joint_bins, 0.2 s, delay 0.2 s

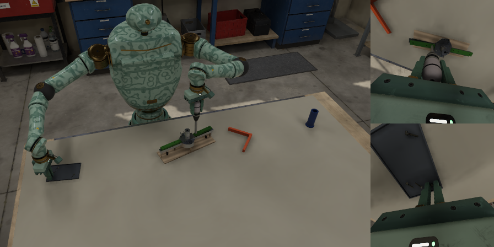R joints 69 66 -70 65 -124 90 -102, 503 -555 15, 1 0 -100, 96 -28 1, 9. L joints 95 40 -70 113 140 -133 -44, 466 165 223, 3 -1 -100, 25 -97 1, 36. Torso joints 250. Base. Camera 1556 -194 1159, -72 20 -66, 27 96 0

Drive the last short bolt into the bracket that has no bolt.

128 128 128 129 128 128 128 14 128 128 128 128 128 128 128 61 128 128 128 128
